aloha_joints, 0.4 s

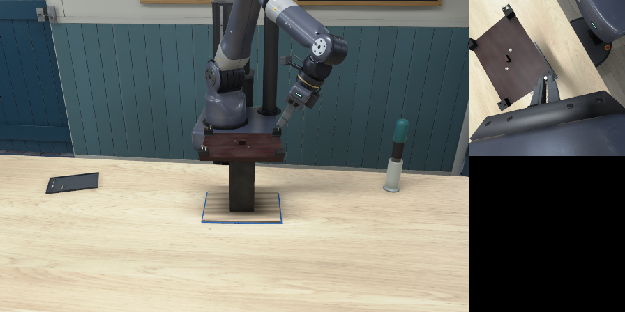R joints -39 34 77 -17 91 146, 415 205 233, -9 -46 -88, -97 23 -2, 6. Torso joints 466. Base. Camera 1507 201 649, -90 -10 -43, -11 99 -1
[-0.680, 0.599, 1.340, -0.294, 1.590, 2.540, 0.06, 0.466, 0.000, 0.000, 0.000]

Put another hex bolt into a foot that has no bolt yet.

[-0.681, 0.603, 1.341, -0.294, 1.586, 2.543, 0.00, 0.466, 0.000, 0.000, 0.000]
